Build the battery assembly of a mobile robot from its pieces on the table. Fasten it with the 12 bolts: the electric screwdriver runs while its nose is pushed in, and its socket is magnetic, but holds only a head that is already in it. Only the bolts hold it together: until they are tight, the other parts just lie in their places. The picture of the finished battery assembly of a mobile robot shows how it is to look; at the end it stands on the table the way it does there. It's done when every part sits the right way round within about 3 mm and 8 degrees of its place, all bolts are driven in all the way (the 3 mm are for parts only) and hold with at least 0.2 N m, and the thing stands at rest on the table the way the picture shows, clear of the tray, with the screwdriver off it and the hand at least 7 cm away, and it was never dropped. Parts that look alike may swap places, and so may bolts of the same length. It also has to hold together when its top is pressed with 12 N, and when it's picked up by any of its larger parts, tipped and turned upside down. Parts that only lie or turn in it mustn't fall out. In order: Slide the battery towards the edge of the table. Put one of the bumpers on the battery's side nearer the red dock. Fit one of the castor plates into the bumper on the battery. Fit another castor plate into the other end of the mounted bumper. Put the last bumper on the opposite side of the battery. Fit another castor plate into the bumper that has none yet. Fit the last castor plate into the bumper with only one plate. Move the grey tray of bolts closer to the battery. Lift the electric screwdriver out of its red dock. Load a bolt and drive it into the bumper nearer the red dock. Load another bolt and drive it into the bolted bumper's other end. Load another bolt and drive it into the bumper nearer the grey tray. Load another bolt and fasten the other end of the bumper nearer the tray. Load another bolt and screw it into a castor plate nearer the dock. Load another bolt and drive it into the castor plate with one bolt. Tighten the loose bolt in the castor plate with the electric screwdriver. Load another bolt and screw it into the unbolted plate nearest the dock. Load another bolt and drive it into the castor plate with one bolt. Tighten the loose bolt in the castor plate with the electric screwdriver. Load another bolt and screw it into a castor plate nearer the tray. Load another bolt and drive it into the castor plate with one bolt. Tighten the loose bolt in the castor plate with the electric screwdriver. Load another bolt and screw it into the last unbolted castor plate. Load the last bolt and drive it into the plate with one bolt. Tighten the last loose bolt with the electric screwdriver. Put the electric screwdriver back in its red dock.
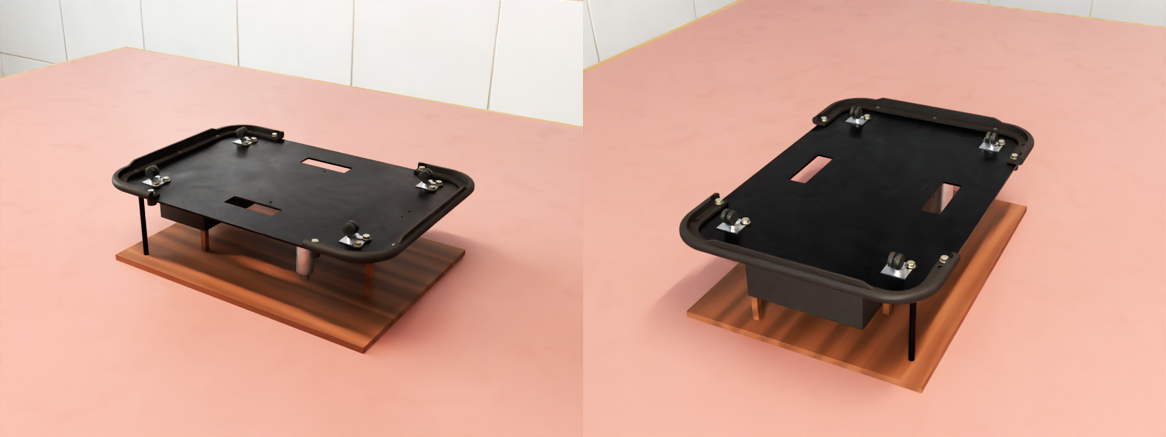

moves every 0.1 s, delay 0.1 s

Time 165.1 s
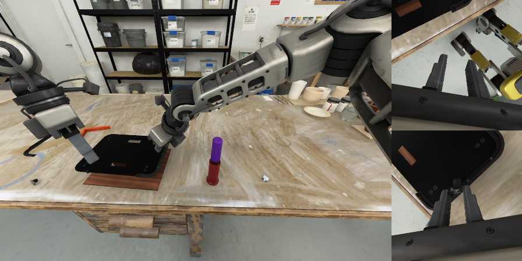C537 R475580328450582527554505584020e567502307 L447562306531594485576466445030e389529258 E489537

R490499480508487511500 L515500516493485491500
R489500480508487512500 L515500517494485490500
R490501480507488512500 L516501517494485490500
R491503481506488512500 L517504516493485491500
R493503483505490511500 L517510511495489494500
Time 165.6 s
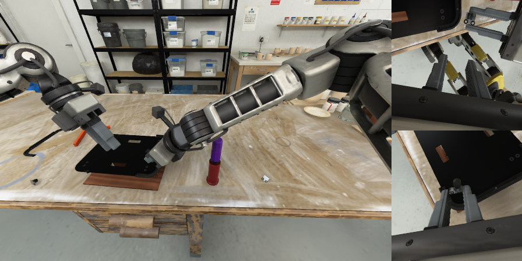C537 R470580317427565523532502595020e575515311 L456562315551584485580446474030e391532263 E489537

R495502487504492509500e512526503 L517517504497494496500e502506503
R497501492503495506500 L516520499499497498500
R499501497501498502500 L513519498
L508513498
hold
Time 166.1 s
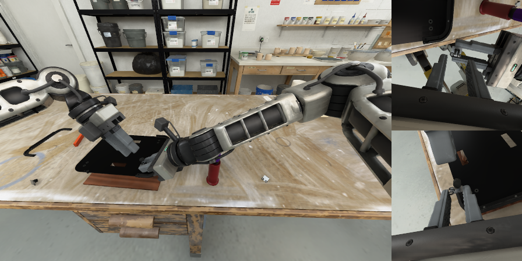C537 R468581314420557520524501597020e579523312 L463572315555582486580443480030e393536264 E489537

hold
hold
hold
L500500500
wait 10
L501501500500500500489
L504505499
L507510498
